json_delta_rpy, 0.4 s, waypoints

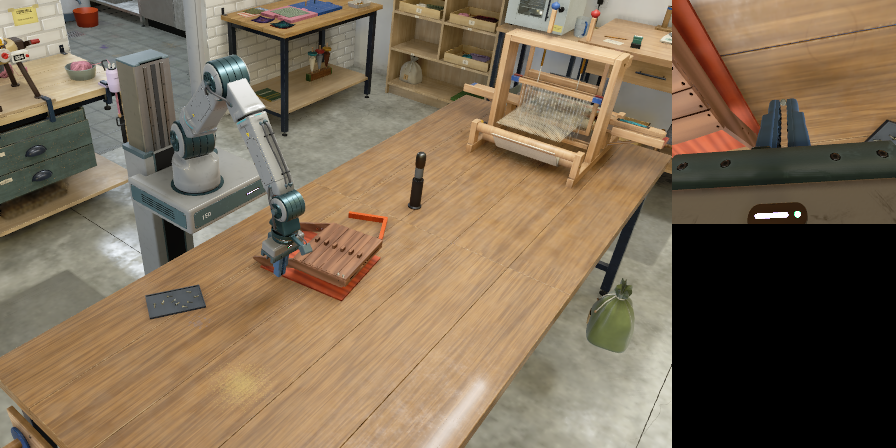R 519 -115 848, -14 1 -99, -8 -100 0, 6. Base. Camera 1400 -1061 1863, -50 67 -55, 79 62 4

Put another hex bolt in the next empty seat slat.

{"arm": {"position": {"x": 61.9, "y": 60.6, "z": 19.6}, "rotation": {"roll": -1.4, "pitch": -17.1, "yaw": 1.5}, "grip": 0.00}}
